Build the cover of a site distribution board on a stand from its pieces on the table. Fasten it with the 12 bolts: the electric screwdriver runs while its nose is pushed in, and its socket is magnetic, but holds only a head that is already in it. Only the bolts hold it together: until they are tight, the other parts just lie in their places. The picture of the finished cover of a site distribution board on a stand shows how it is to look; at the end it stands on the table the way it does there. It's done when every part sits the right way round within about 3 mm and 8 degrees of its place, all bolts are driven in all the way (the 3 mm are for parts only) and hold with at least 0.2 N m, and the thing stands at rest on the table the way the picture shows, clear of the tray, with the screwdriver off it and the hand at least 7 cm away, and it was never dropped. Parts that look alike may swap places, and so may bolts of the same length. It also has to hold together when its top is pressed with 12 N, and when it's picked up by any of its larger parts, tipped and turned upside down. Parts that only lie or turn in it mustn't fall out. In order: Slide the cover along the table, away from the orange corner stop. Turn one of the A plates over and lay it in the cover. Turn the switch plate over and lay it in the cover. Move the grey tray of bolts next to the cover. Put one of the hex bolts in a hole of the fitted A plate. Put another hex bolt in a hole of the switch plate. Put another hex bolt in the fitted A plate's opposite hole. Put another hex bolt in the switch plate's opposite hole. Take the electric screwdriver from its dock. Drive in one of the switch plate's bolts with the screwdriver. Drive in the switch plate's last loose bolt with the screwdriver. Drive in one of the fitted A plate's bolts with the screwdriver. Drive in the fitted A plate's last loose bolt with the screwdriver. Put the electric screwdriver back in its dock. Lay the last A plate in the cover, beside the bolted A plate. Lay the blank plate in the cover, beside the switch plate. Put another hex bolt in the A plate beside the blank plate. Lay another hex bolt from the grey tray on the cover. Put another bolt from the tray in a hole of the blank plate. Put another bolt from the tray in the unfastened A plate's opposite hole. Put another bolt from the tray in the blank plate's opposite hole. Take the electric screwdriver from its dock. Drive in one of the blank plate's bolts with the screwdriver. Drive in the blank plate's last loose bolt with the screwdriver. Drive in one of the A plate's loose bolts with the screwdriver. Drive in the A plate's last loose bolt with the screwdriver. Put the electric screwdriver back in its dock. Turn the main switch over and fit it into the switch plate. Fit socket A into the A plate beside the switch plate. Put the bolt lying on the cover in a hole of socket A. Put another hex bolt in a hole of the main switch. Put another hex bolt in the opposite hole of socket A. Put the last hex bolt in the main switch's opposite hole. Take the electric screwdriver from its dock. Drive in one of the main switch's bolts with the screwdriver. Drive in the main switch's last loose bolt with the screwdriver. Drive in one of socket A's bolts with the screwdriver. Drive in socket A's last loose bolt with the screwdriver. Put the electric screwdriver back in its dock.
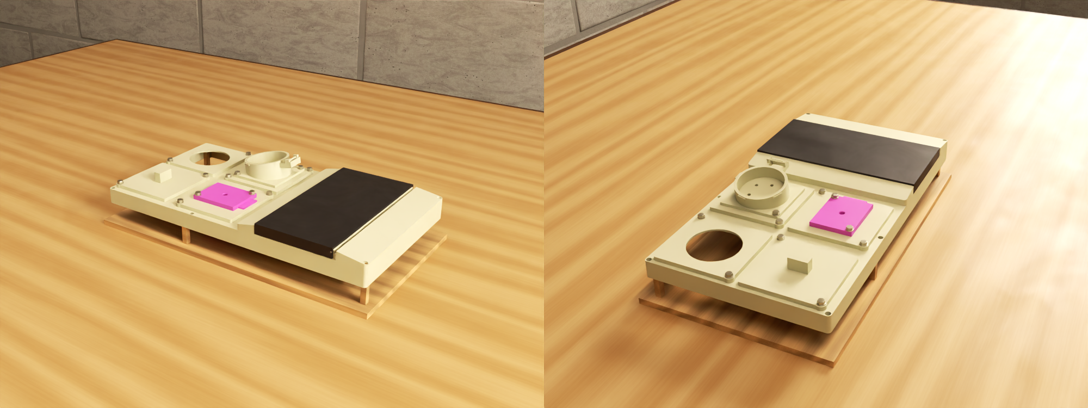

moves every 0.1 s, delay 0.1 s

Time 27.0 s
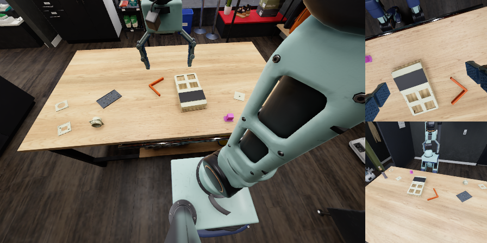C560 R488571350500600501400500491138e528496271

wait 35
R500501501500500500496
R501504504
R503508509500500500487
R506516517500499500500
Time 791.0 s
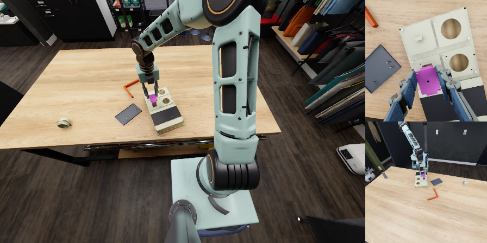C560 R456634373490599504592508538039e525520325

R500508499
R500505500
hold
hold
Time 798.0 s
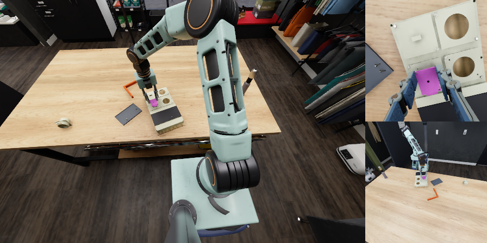C560 R455645374500600499592500539039e516529332

R499506500
R499506500
R500506500
R500506501
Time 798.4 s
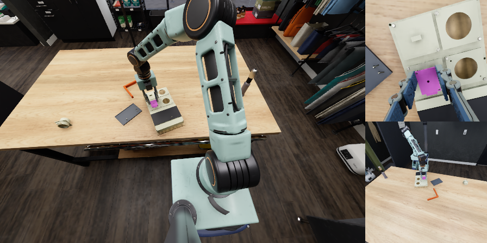C560 R455647373500600499592500539039e516530332

R500505501
R500503501
R500502501
R500502500
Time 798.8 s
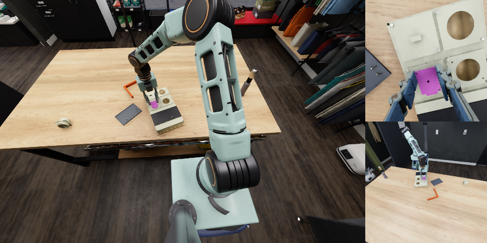C560 R455649373500600499592500539039e515531333

R500502500
R500502500
R500503500
hold
R500500500
hold
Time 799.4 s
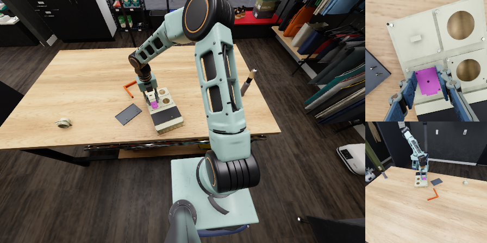C560 R455650374500600499592500539039e515531333

hold
hold
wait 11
R500501500500500500514
R500501501500500500507
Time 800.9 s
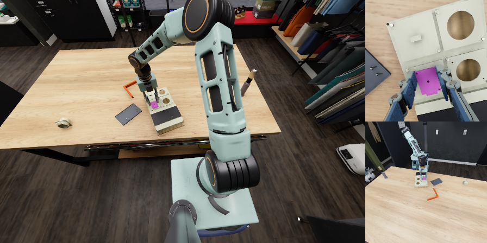C560 R455650373500600499592500539040e515531333

hold
hold
R500500500
R500495500
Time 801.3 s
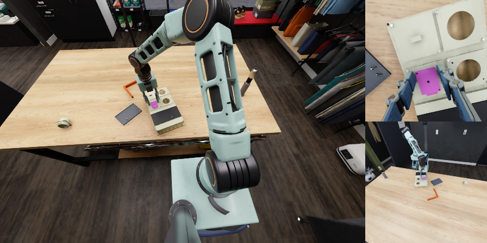C560 R455650374500600499592500539046e515531333

R500488500
R500484499
R499484499
R499489499
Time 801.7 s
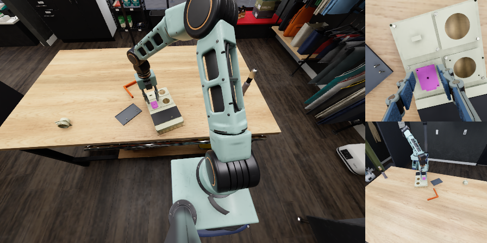C560 R455646374500600499592500539046e516529332

R500496500
hold
R500500500
hold
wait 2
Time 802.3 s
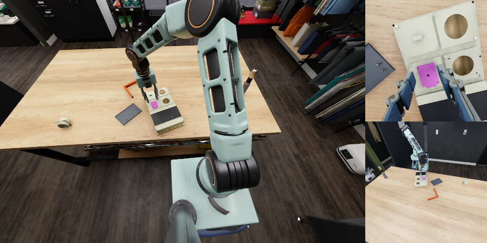C560 R455643373500600499592500539046e517527331

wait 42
R500498500
R499495500500501500505
R496492498500505500500
R493491495500511500500
R488493490500519500500
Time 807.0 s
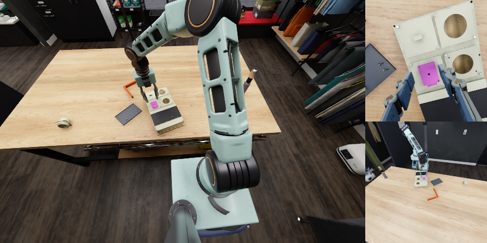C560 R454641373500600499593500536051e516527330

R483497486500526500503
R479499483500530500500
R478499483500531500504
R478499482500531500500
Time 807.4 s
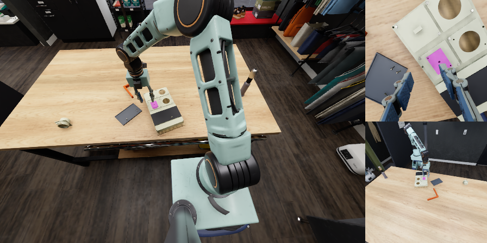C560 R447639367500600499600500501054e510524326

R478499482500532500504
R478499481500532500500
R479498480500531500504
R480498480500531500500
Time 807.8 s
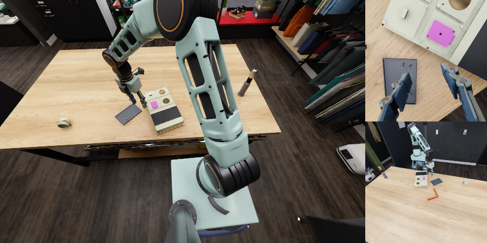C560 R437639359500600500589500454061e502523321

R482499480500532500503
R482499480500532500500
R482498479500532500504
R482498478500532500500
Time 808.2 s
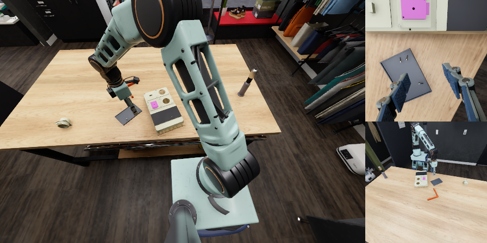C560 R429638350500600500557500418067e494522314

R483499477500532500504
R483499477500532501500
R483499477500532500500
R484500477500532500500
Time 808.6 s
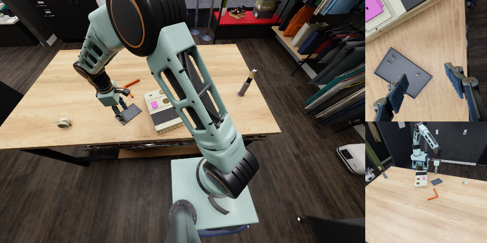C560 R421637340500600500512501401074e488520307

R485500477500532500504
R486499476500533500500
R487499476500532500500
R487499476500532500500
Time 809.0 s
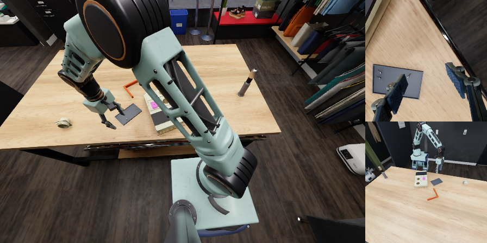C560 R414637330500600501464501407078e482520300

R486499476500532501500
R486499475500532501500
R488499475500532500500
R489499476500530500500
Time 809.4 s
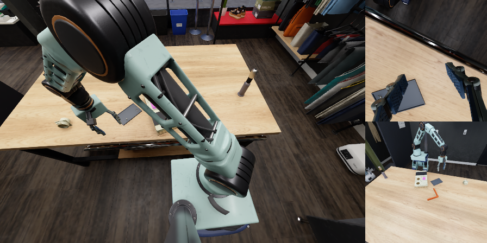C560 R409637321500600501428501430078e478520292

R489500477500528500500
R492500482500521500500
R496500489500513500500
R498500495499507500500
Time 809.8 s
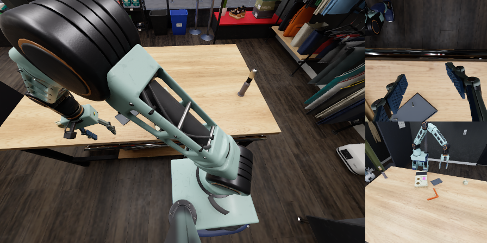C560 R404637311501600501405501470078e474520285

hold
hold
hold
hold
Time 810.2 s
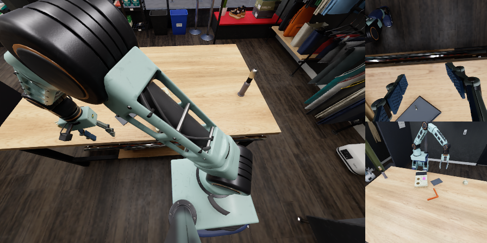C560 R403637309501600500403501476078e474520284

hold
B500502500
B500507500
B500513500
B500519499
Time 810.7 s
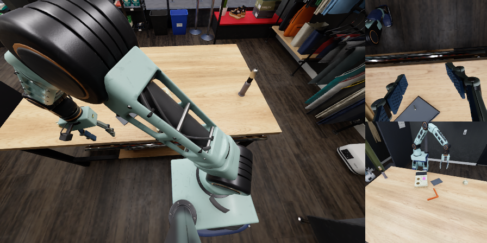C560 R403637309501600500403501476078e474520284

B500524499
B500527499
B500530499
B500533499
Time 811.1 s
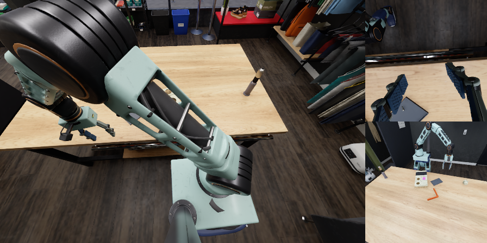C560 R403637309501600500403501476078e475520284

B500535499
B500536499
B500535499
B500534499
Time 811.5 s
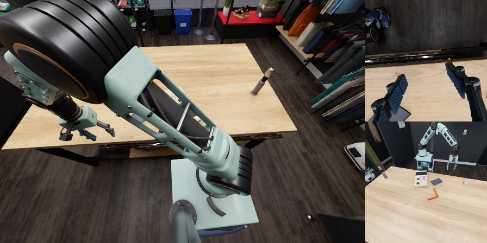C560 R404637309501600500403501476078e476520284

B500532499
B500530499
B500527499
B500522499
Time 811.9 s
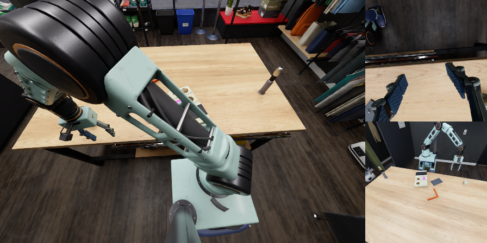C560 R403637309501600500403501476078e474520284

B500517499
B500512500
B500507500
hold
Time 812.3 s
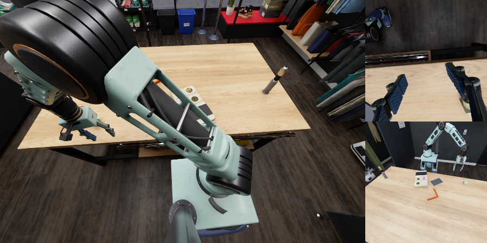C560 R404637309501600500403501476078e474520284

hold
hold
hold
hold
hold
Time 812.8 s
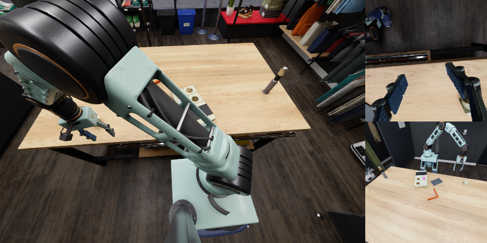C560 R404637309501600500403501476078e474520284

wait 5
R498500501
R495500504501500500500
R490501510503500501500
R483502516505500502500
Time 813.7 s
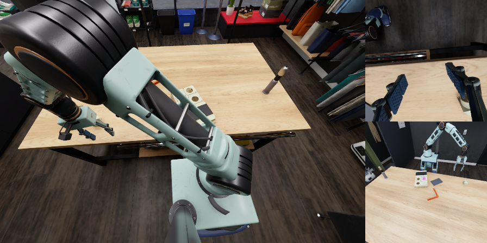C560 R402637311501600501403501476078e473521284

R477503520506500502500
R473503523508499502500
R471502525508499502500
R470502525508500503500
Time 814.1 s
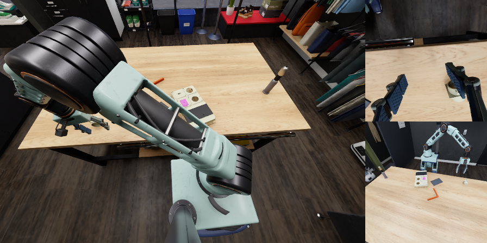C560 R392638320498599511403501475078e467526284

R471503526509500503500
R471503527509499503500
R472502526508499503500
R473501526508500503500
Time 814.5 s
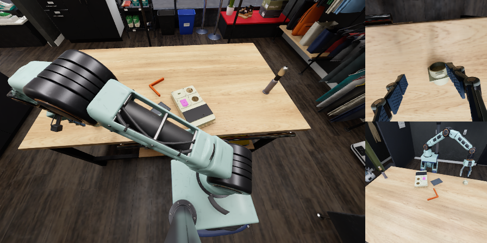C560 R379639332495597523403501475078e460536285

R477501520507500503500
R484502513505499502500
R491501507
R496501503
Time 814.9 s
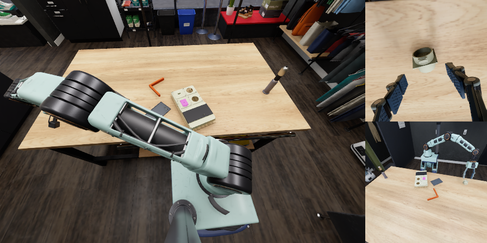C560 R371639339493595530403501474078e454546286

R499500501
hold
hold
hold
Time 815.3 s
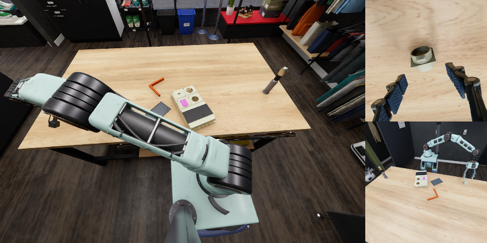C560 R370639340492595531403500474078e454547287

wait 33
R500503501
R500507501
R501513502
R502518503
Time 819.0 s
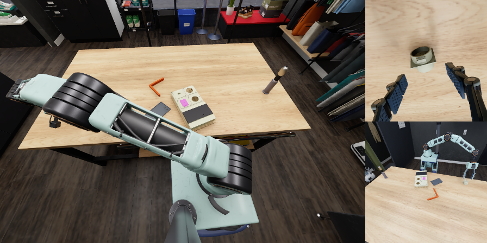C560 R370641340492595531403500474078e454548287

R501520503
R501519502
R500515502
R500513502
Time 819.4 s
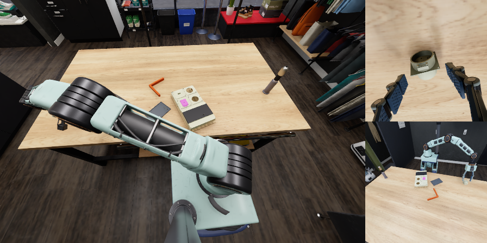C560 R370649341492595531403500474078e452551288

R500511501
R500508500
R500505500
hold
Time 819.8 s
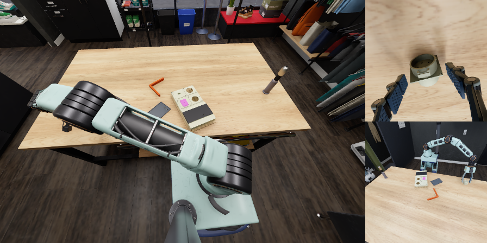C560 R370654341492595531403500474078e452554288

hold
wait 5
R500500500500501500473
hold
hold
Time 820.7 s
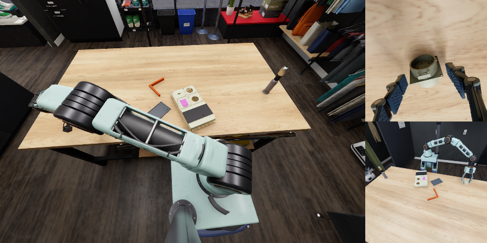C560 R370654341492595531403500475078e451554288

hold
hold
hold
R500500500500500500492
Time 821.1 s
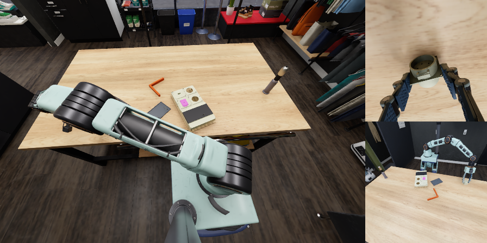C560 R370654341492595531403500475058e451554288

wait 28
R500499500
R500496500
R500492500500499500500
R501486498499498500500
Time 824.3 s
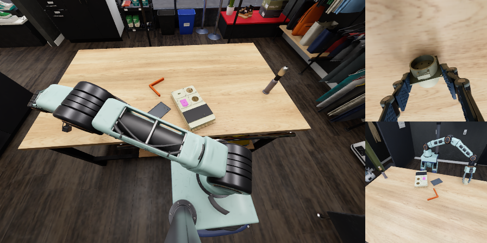C560 R370653341492595531403500475058e451554288

R504484496497495499500
R508487491493489497500
R514493488488483494500
R521497487485479492500
